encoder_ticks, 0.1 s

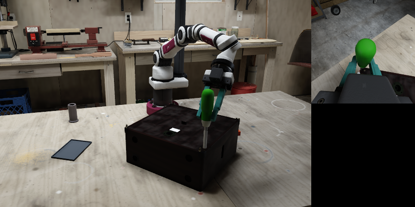R joints -6 56 41 -59 68 46, 667 -65 254, 50 -50 -71, -70 -71 0, 29. Camera 1333 -389 553, -91 24 -34, 26 97 0
1981,2689,2514,1377,2819,2577,29

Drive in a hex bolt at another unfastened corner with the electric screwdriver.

1981,2689,2512,1376,2821,2576,0
